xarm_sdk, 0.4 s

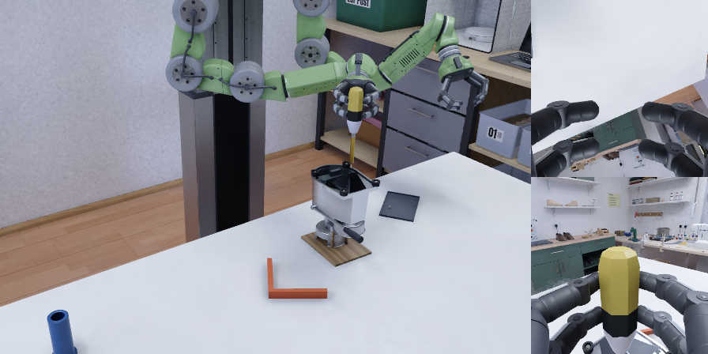R 515 -11 1119, 71 -70 -6, -70 -71 -1, 26, tips 19 -21 146, 18 21 145, -18 21 146, -18 -21 146. L 523 419 1039, 68 -17 -71, 49 83 27, 34, tips 18 25 131, 18 -25 130, -18 -25 131, -18 25 131. Base. Camera 1478 -949 1597, -73 51 -45, 57 82 1
right.set_servo_cartesian([515.4, -10.7, 1118.7, -174.7, -86.4, -49.7])
right.set_gripper_position(174)
right.move_thumb(18.6, -20.9, 145.6)
right.move_index(18.4, 21.0, 145.4)
right.move_middle(-18.4, 20.7, 145.6)
right.move_ring(-18.4, -21.3, 145.6)
left.set_servo_cartesian([523.2, 419.2, 1039.2, 159.4, 40.4, 136.1])
left.set_gripper_position(229)
left.move_thumb(18.4, 25.3, 130.8)
left.move_index(18.4, -24.8, 130.4)
left.move_middle(-18.4, -25.1, 130.9)
left.move_ring(-18.4, 25.0, 130.9)
base.move(0.0, 0.0, 0.0)

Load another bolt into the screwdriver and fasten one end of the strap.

right.set_servo_cartesian([515.3, -11.4, 1115.0, -174.4, -86.4, -50.0])
right.set_gripper_position(75)
right.move_thumb(18.8, 12.0, 128.7)
right.move_index(19.4, -23.1, 118.4)
right.move_middle(-18.4, -24.3, 117.6)
right.move_ring(-18.4, 23.6, 116.6)
left.set_servo_cartesian([522.9, 419.2, 1039.4, 159.4, 40.4, 136.1])
left.set_gripper_position(228)
left.move_thumb(18.4, 25.2, 130.9)
left.move_index(18.4, -24.8, 130.3)
left.move_middle(-18.4, -25.2, 130.8)
left.move_ring(-18.4, 25.1, 130.8)
base.move(-0.2, 0.0, 0.0)
